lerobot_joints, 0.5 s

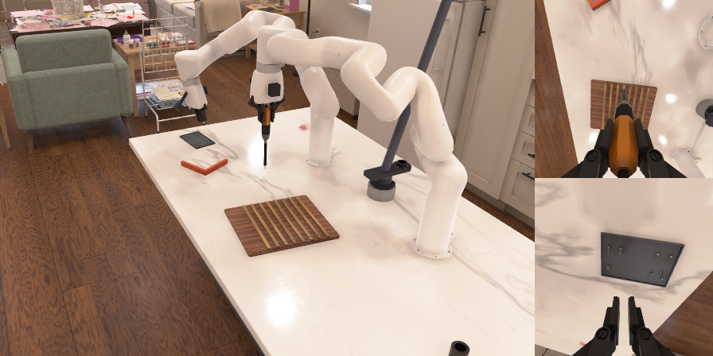R joints -25 29 -23 98 6 67 -67, 424 -712 876, -21 9 -97, 28 -95 -14, 11. L joints 23 27 44 71 -19 88 -26, 409 -140 1094, 1 -2 -100, -100 0 -1, 27. Camera 1141 1253 1740, -41 -77 -49, -89 46 2
{"right_j1.pos": -25.1, "right_j2.pos": 28.9, "right_j3.pos": -23.0, "right_j4.pos": 97.9, "right_j5.pos": 6.2, "right_j6.pos": 67.2, "right_j7.pos": -66.9, "right_grip.pos": 12, "left_j1.pos": 22.6, "left_j2.pos": 27.1, "left_j3.pos": 44.4, "left_j4.pos": 71.0, "left_j5.pos": -18.7, "left_j6.pos": 87.7, "left_j7.pos": -25.8, "left_grip.pos": 30}

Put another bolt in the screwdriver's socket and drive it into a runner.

{"right_j1.pos": -25.0, "right_j2.pos": 34.4, "right_j3.pos": -25.1, "right_j4.pos": 95.4, "right_j5.pos": 4.2, "right_j6.pos": 61.3, "right_j7.pos": -60.4, "right_grip.pos": 12, "left_j1.pos": 22.7, "left_j2.pos": 27.2, "left_j3.pos": 44.4, "left_j4.pos": 70.8, "left_j5.pos": -18.8, "left_j6.pos": 87.9, "left_j7.pos": -25.8, "left_grip.pos": 1}
